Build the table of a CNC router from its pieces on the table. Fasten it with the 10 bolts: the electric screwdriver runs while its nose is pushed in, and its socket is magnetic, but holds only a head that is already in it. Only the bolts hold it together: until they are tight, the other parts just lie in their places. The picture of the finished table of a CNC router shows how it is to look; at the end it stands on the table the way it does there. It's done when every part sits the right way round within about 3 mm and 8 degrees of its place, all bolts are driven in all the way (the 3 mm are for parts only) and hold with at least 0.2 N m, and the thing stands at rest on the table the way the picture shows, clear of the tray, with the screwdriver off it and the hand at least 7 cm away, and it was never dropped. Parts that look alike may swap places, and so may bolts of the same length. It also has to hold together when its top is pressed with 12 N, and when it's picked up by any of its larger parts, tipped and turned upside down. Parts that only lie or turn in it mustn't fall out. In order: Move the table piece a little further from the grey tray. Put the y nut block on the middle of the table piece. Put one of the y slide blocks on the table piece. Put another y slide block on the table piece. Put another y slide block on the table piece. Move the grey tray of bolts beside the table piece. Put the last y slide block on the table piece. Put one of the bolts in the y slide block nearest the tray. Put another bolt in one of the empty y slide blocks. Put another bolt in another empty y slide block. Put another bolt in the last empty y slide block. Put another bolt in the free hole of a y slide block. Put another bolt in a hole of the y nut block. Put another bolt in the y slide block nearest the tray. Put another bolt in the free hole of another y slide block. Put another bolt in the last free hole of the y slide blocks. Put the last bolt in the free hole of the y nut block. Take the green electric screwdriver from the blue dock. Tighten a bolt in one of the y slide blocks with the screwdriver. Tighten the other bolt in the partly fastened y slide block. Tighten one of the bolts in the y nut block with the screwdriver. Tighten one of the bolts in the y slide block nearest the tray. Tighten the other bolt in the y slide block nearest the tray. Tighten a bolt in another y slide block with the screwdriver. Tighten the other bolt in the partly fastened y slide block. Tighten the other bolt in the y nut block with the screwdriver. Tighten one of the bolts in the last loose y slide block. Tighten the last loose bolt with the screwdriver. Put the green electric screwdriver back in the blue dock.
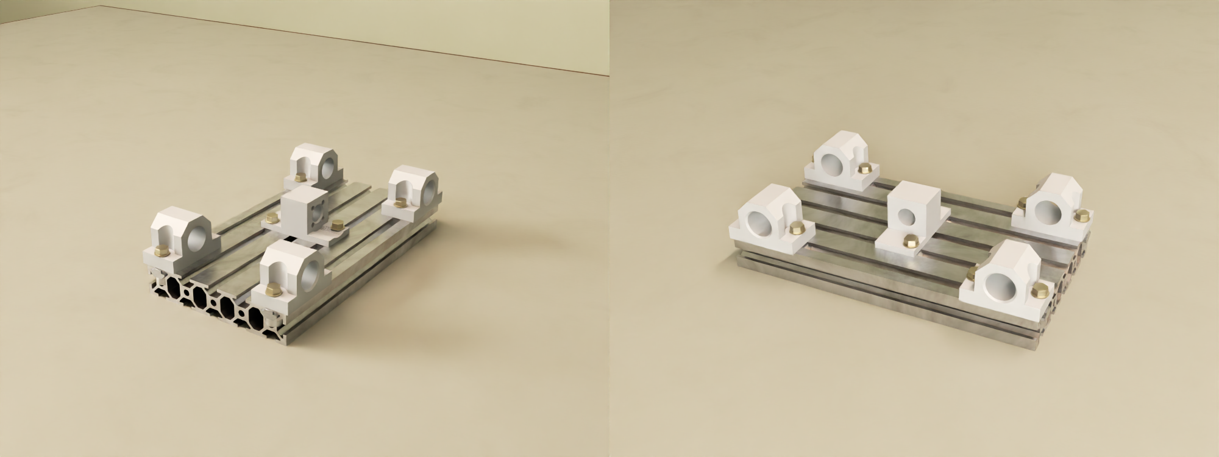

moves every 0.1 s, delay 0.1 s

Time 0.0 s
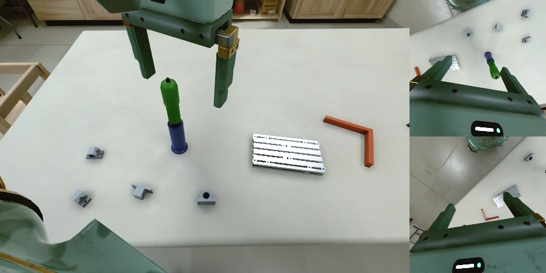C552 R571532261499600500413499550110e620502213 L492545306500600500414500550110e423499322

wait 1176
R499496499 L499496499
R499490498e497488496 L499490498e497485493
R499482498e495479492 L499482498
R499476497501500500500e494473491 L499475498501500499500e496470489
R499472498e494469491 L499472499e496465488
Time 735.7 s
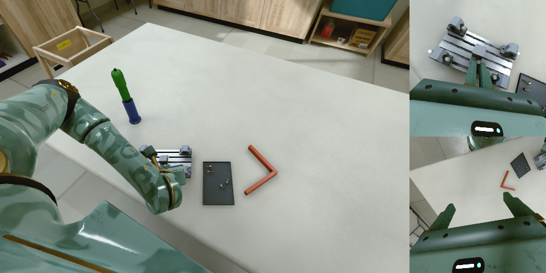C552 R578537277499600501413499549110e620501221 L469644333483572568597501522008e423570330

hold
hold
hold
hold
hold
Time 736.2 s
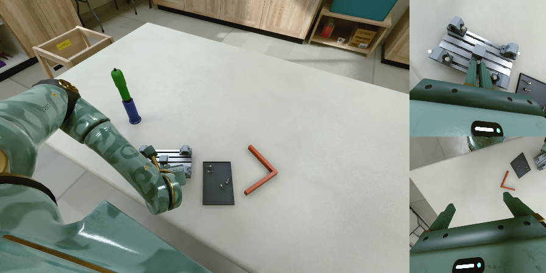C552 R578537277499600501413499549110e620501221 L469644333483572568597501522008e424570330

hold
hold
hold
hold
hold
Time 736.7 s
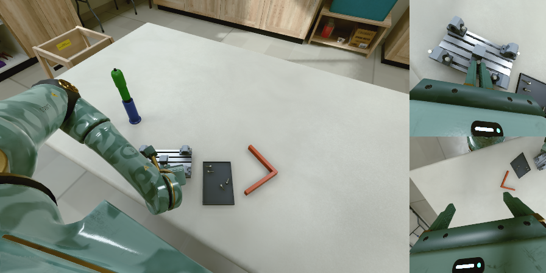C552 R578537277499600501413499549110e620501221 L469644333483572568597501522008e423570330

hold
hold
hold
hold
hold
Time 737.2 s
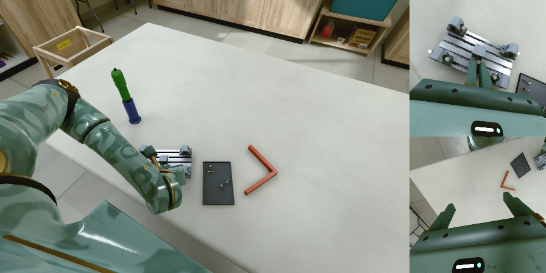C552 R578537277499600501413499549110e620501221 L469644333483572568597501522008e424570330

hold
hold
hold
hold
hold
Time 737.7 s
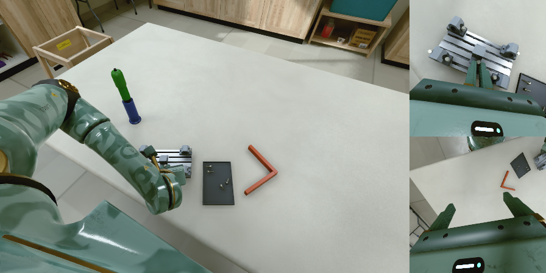C552 R578537277499600501413499549110e620501221 L469644333483572568597501522008e423570330

hold
hold
hold
hold
L500500499500500500514
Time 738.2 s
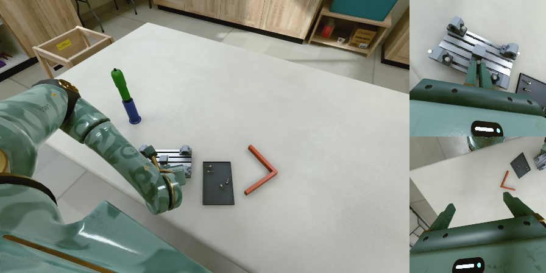C552 R578537277499600501413499549110e620501221 L469644333483572568597501522008e424570330

L500500499500500500509
hold
hold
hold
hold
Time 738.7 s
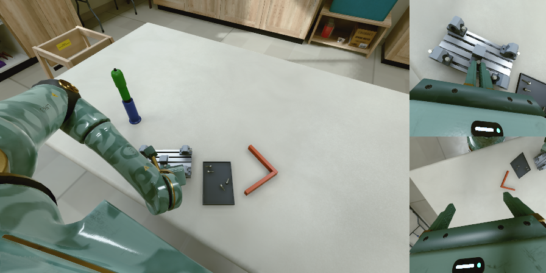C552 R578537277499600501413499549110e620501221 L469644333483572568597501522008e424571329

hold
hold
hold
hold
hold
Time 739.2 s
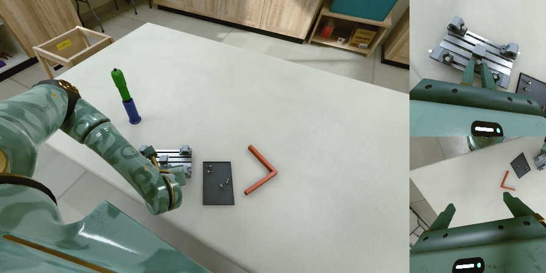C552 R578537277499600501413499549110e620501221 L469644333483572568597502522017e424571329

hold
hold
hold
hold
hold
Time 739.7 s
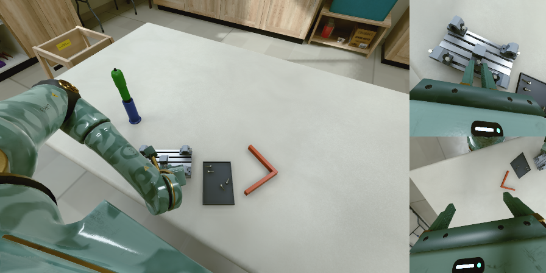C552 R578537277499600501413499549110e620501221 L469644333483572568597502522017e424571329

hold
hold
hold
hold
hold
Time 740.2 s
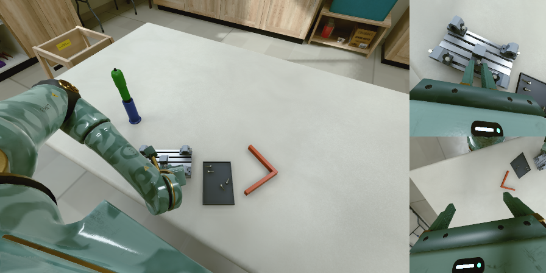C552 R578537277499600501413499549110e620501221 L469644333483572568597502522017e424571329

hold
hold
hold
hold
hold
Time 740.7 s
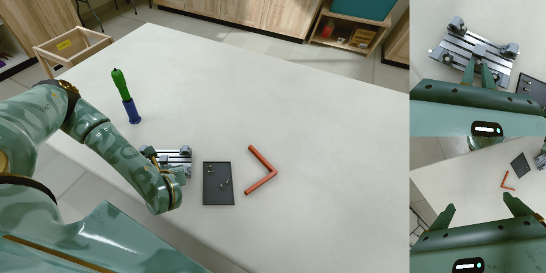C552 R578537277499600501413499549110e620501221 L469644333483572568597502522017e424571329

hold
hold
hold
hold
hold
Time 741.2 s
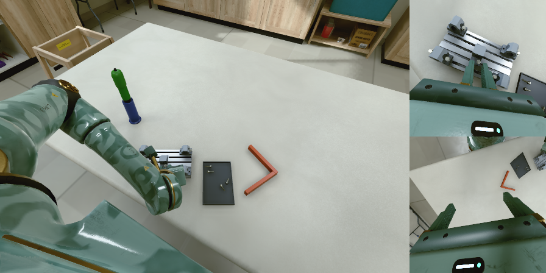C552 R578537277499600501413499549110e620501221 L469644333483572568597502522017e424571329

hold
hold
hold
hold
hold
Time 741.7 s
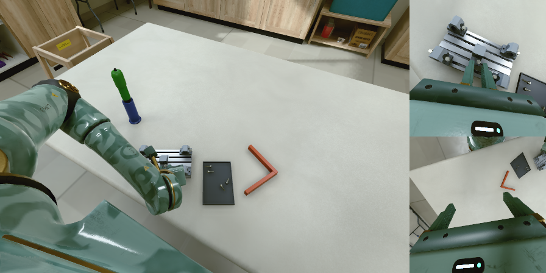C552 R578537277499600501413499549110e620501221 L469644333483572568597502522017e424571329

hold
hold
hold
hold
hold
hold
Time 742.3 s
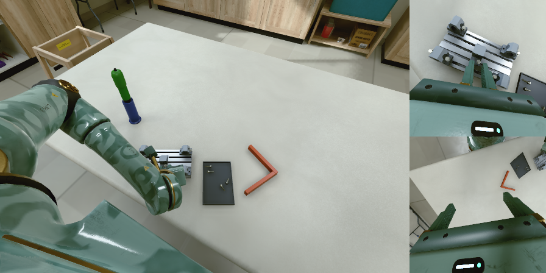C552 R578537277499600501413499549110e620501221 L469644333483572568597502522017e424571329

hold
hold
hold
hold
hold
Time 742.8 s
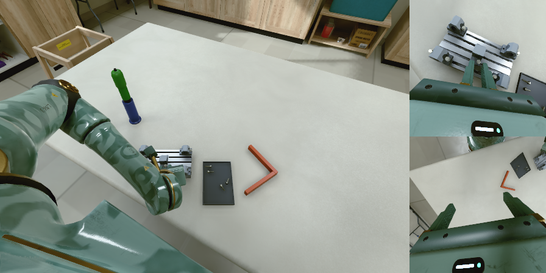C552 R578537277499600501413499549110e620501221 L469644333483572568597502522017e424571329

hold
hold
hold
hold
hold
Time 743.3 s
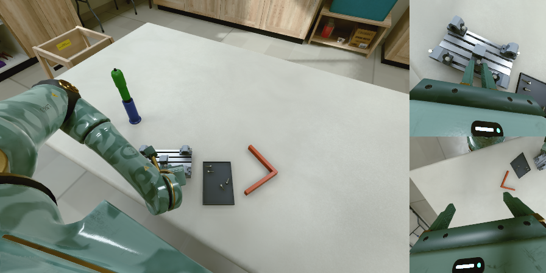C552 R578537277499600501413499549110e620501221 L469644333483572568597502522017e424571329

hold
hold
hold
hold
hold
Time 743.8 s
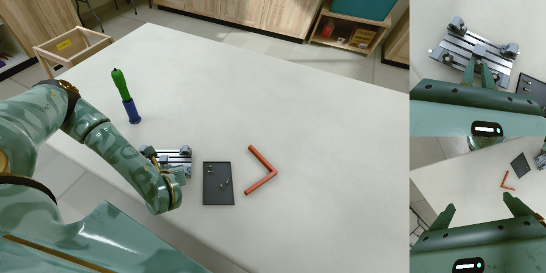C552 R578537277499600501413499549110e620501221 L469644333483572568597502522017e424571329

hold
hold
hold
hold
hold
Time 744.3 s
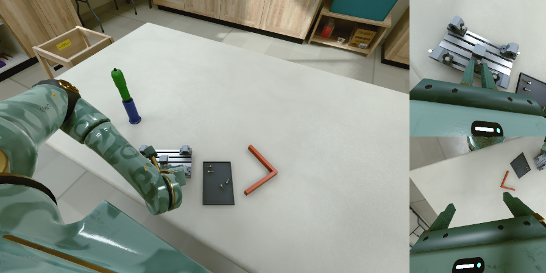C552 R578537277499600501413499549110e620501221 L469644333483572568597502522017e424571329

hold
hold
hold
hold
hold
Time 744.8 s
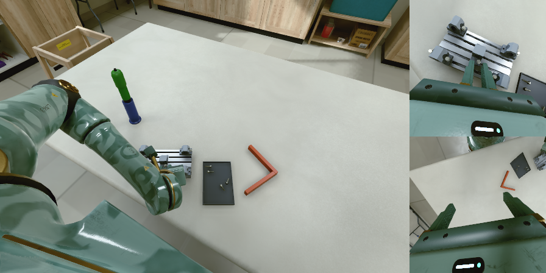C552 R578537277499600501413499549110e620501221 L469644333483572568597502522017e424571329

hold
hold
hold
hold
hold
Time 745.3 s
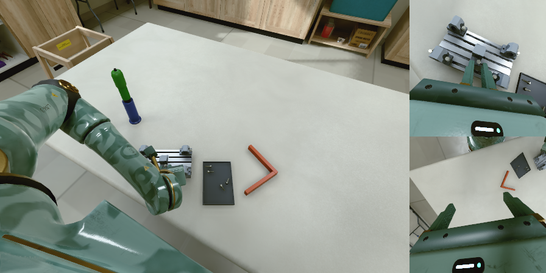C552 R578537277499600501413499549110e620501221 L469644333483572568597502522017e424571329

hold
hold
hold
hold
hold
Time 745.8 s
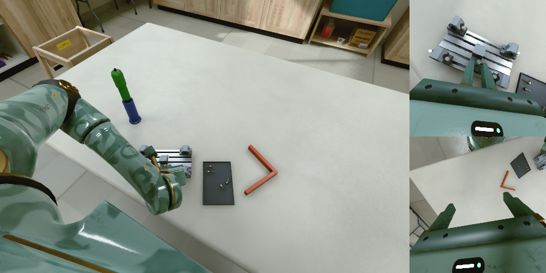C552 R578537277499600501413499549110e620501221 L469644333483572568597502522017e424571329

hold
hold
hold
hold
hold
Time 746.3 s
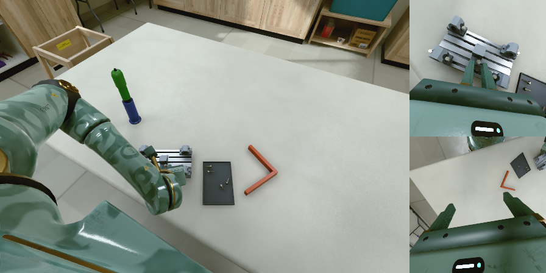C552 R578537277499600501413499549110e620501221 L469644333483572568597502522017e424571329

hold
hold
hold
hold
hold
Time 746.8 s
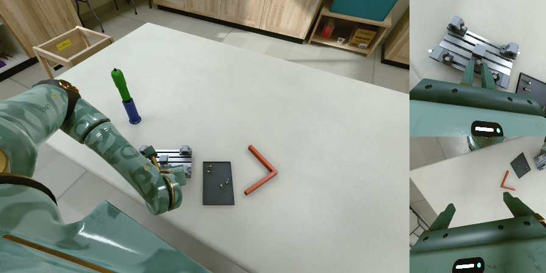C552 R578537277499600501413499549110e620501221 L469644333483572568597502522017e424571329

hold
hold
hold
hold
hold
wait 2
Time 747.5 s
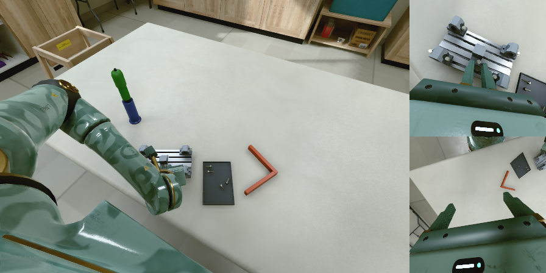C552 R578537277499600501413499549110e620501221 L469644333483572568597502522017e424571329

hold
hold
hold
hold
hold
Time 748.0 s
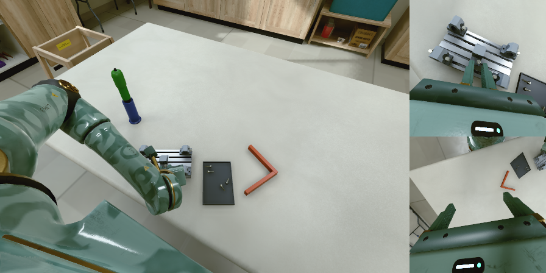C552 R578537277499600501413499549110e620501221 L469644333483572568597502522017e424571329

hold
hold
hold
hold
hold
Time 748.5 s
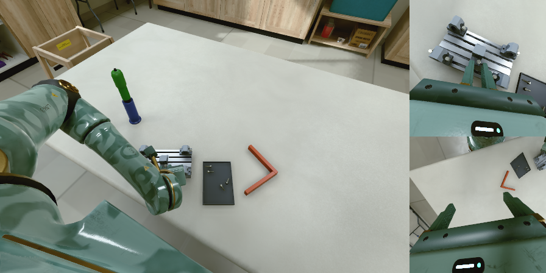C552 R578537277499600501413499549110e620501221 L469644333483572568597502522017e424571329

hold
hold
hold
hold
hold
